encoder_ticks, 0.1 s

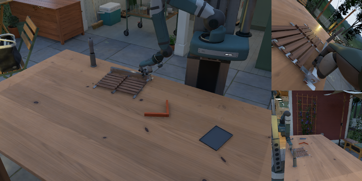R joints 89 60 136 -62 0, 82 -391 30, 0 -15 -99, 1 -99 15, 0, tips 21 44 80, 18 45 123, 6 44 74. Torso joints 711. Base. Camera 1469 41 880, -79 -28 -55, -32 95 -1
3061,2734,3598,1344,2050,0,21,44,80,18,45,123,6,44,74,711,0,0,2048

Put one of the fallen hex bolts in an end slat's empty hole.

3081,2734,3591,1351,2048,0,21,44,80,17,48,125,6,44,74,711,0,0,2048
